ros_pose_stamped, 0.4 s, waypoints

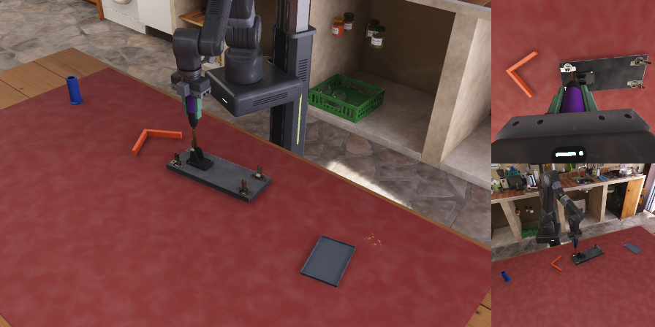R 406 309 176, -1 -1 -100, -45 89 0, 30. Base. Camera 933 1578 971, -40 -71 -59, -87 49 0
pose: {position: {x: 0.4064, y: 0.3095, z: 0.1759}, orientation: {x: 0.233, y: -0.972, z: 0.003, w: 0.007}}
gripper: {position: 0.0298}
base: {forward: 0.0000, left: 0.0000, turn_left: 0.000}

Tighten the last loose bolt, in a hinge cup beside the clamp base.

pose: {position: {x: 0.4005, y: 0.3149, z: 0.1725}, orientation: {x: 0.233, y: -0.972, z: 0.023, w: -0.001}}
gripper: {position: 0.0000}
base: {forward: 0.0001, left: 0.0000, turn_left: 0.000}
